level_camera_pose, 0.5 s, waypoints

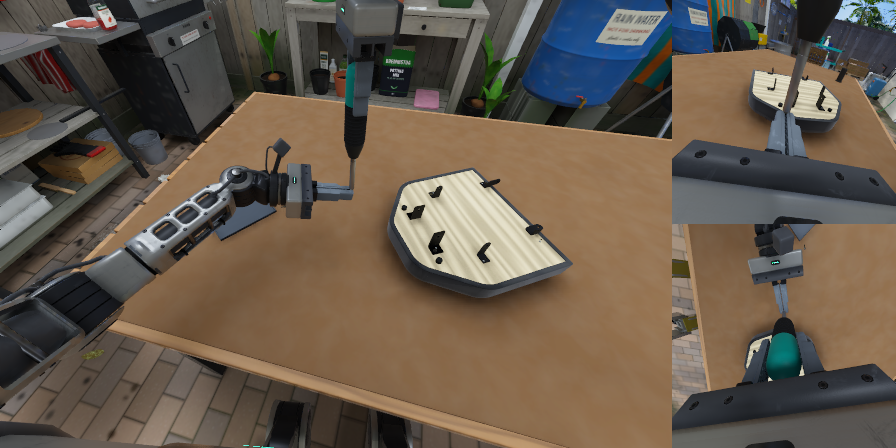R 31 179 392, -1 100 0, -17 0 98, 35. L 22 367 390, 98 17 10, 10 0 -99, 1. Base. Head 4 50. Camera 486, 0 77 64, 100 0 0
R508545348499600500483500598035 L505592348598517510510500401001 B500500500 E500500

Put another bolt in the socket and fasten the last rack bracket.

R508546348499600500483500598025 L506591348599501510510501401000 E499500
